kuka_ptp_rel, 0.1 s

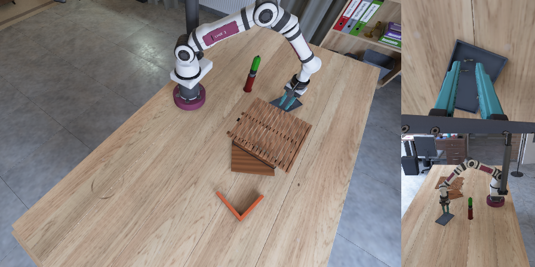R joints -26 53 80 -15 55 -67, 433 213 34, 0 0 -100, -98 19 0, 24. Camera 410 -489 725, -28 41 -87, 82 57 0

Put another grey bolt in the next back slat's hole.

PTP_REL {A1 0.00, A2 0.57, A3 -0.18, A4 0.10, A5 -0.38, A6 0.79}
